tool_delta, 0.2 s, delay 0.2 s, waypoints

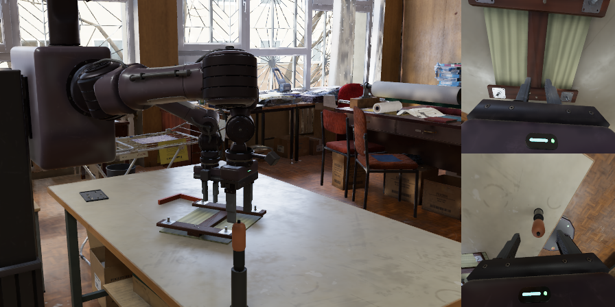R 21 396 1166, 0 100 1, -46 0 -89, 76. L -74 540 1742, 0 100 1, 90 0 -44, 29. Base. Camera 651, 0 21 98, 100 0 0

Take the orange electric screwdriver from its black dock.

R500500510 L500500500499500500500 B500500500
